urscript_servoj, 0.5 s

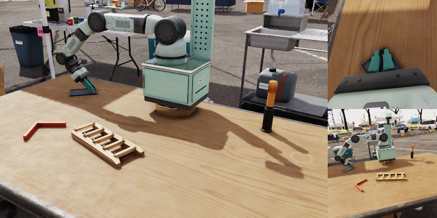R joints 82 81 0 54 -5 85 -6, 44 -504 29, -17 63 -75, 96 27 0, 12. Camera 1232 675 616, -78 -47 -40, -52 86 0
servoj([1.4371, 1.4110, -0.0008, 0.9485, -0.0887, 1.4921, -0.0986])
rq_move(222)

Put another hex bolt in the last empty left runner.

servoj([1.4376, 1.4268, -0.0017, 0.9351, -0.0879, 1.4899, -0.0993])
